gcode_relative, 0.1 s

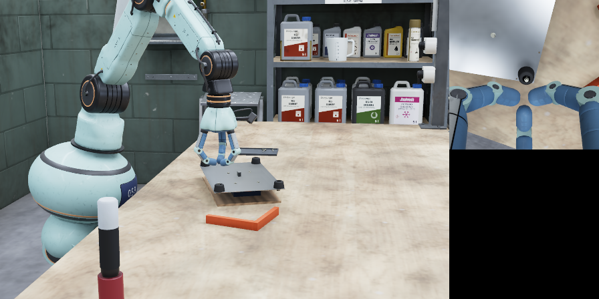R 381 -319 868, -1 -1 -100, 1 -100 1, 12, tips 0 -14 133, 12 7 133, -12 7 132. Base. Camera 684 -1849 1244, -18 96 -21, 98 18 -1

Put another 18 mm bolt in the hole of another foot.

G91 G1 X-0.2 Y1.0 Z0.0 A0.0 B0.0 C0.0 S14.3
M100 (thumb) 0.0 -2.1 -0.1
M100 (index) 2.5 1.4 0.1
M100 (middle) -2.5 1.5 0.0
